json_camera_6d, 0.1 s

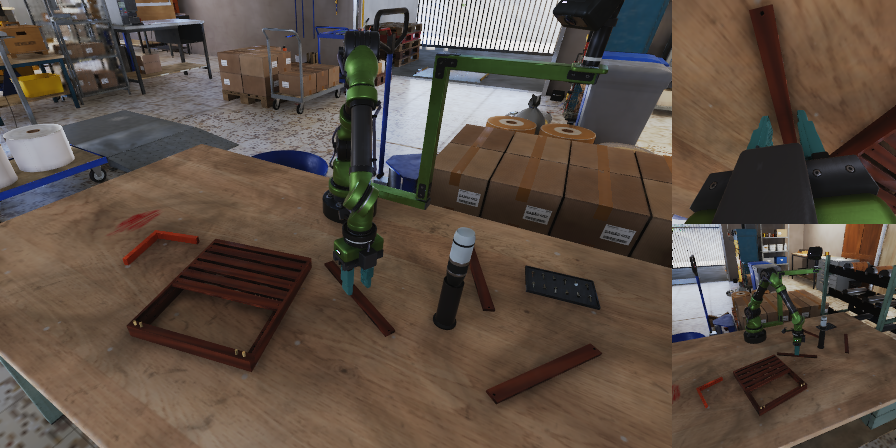R 46 133 806, -1 84 55, -87 27 -42, 37. Camera 586, 1 -84 -54
{"arm": {"position": [0.046, 0.133, 0.806], "rotation": [0.495, 0.479, -0.725, -0.869, 0.267, -0.417], "gripper": 0.037}}

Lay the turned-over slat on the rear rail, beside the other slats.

{"arm": {"position": [0.045, 0.144, 0.814], "rotation": [0.495, 0.472, -0.730, -0.869, 0.267, -0.417], "gripper": 0.040}}
